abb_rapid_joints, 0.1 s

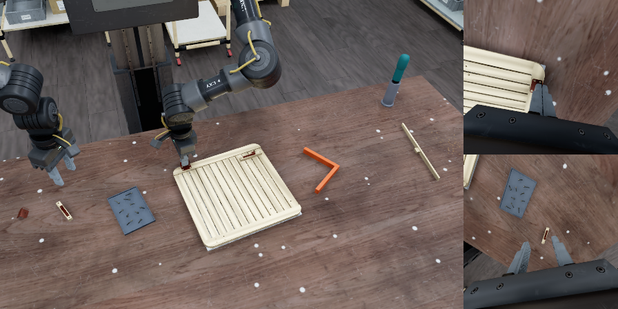R joints 92 39 -118 118 -65 -11 -68, 432 -270 203, 0 0 -100, 81 -58 0, 43. L joints 63 5 -113 98 -69 -31 -81, 340 54 42, 1 0 -100, -99 -11 -1, 0. Torso joints 865. Base. Camera 1188 -60 1007, -64 21 -74, 30 95 1
T_ROB_R: MoveAbsJ [92.0,39.1,-117.7,118.0,-65.4,-10.8,-68.3], vmax, fine, tool0;
T_ROB_R: g_MoveTo 43.4;
T_ROB_L: MoveAbsJ [62.9,5.4,-112.9,98.1,-68.6,-30.8,-81.0], vmax, fine, tool0;
T_ROB_L: g_MoveTo 0.0;
Set_torso [865.3];
Set_base [0.0,0.0,0.0];

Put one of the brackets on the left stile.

T_ROB_L: MoveAbsJ [62.6,5.4,-113.1,97.6,-68.2,-31.0,-81.6], vmax, fine, tool0;
